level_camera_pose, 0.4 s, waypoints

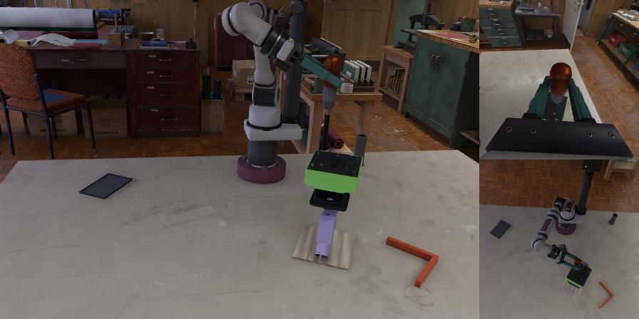R 215 222 950, 88 47 -10, -11 -1 -99, 34. Camera 674, 1 40 92, 100 -3 0
R554555487588547490489499401034

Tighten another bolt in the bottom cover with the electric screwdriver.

R551560486588547490490499401000
